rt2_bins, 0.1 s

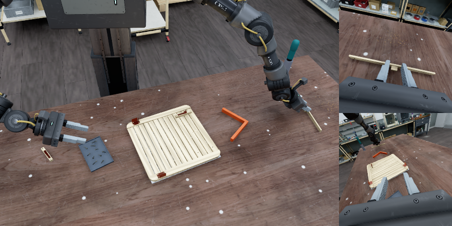R 469 -46 207, 0 92 -38, 100 0 0, 43. L 207 893 35, -10 79 -61, 99 13 0, 31. Base. Camera 1105 216 1007, -67 4 -74, 5 100 1

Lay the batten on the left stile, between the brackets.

0 128 128 128 128 128 128 154 128 128 126 128 128 128 183 128 128 128
